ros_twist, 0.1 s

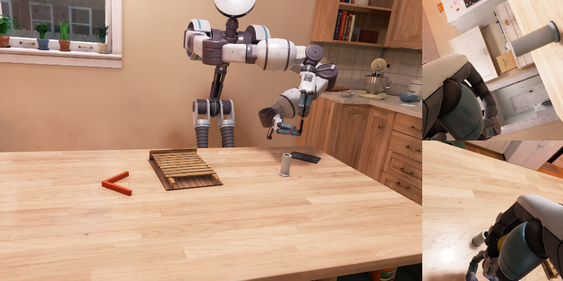R 779 135 271, -13 5 -99, 77 -62 -13, 21, tips 22 39 152, 33 79 154, 9 81 154. L 782 134 166, 77 64 -7, -64 75 -18, 0, tips 25 -50 134, 28 -65 136, 9 -56 79. Base. Camera 2050 -702 539, -91 30 -29, 29 96 8

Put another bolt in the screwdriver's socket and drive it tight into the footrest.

right_twist: {linear: {x: -0.009, y: -0.006, z: 0.010}, angular: {x: 0.04, y: 0.01, z: 0.53}}
right_gripper: {position: 0.006}
right_thumb: {thumb_x: 0.000, thumb_y: 0.000, thumb_z: 0.000}
right_index: {index_x: 0.000, index_y: 0.000, index_z: 0.000}
right_middle: {middle_x: 0.000, middle_y: 0.000, middle_z: 0.000}
left_twist: {linear: {x: 0.000, y: 0.000, z: 0.000}, angular: {x: 0.00, y: 0.00, z: 0.00}}
left_gripper: {position: 0.000}
left_thumb: {thumb_x: 0.000, thumb_y: 0.000, thumb_z: 0.000}
left_index: {index_x: 0.000, index_y: 0.000, index_z: 0.000}
left_middle: {middle_x: 0.000, middle_y: 0.000, middle_z: 0.000}
cmd_vel: {linear: {x: 0.000, y: 0.000}, angular: {z: 0.00}}
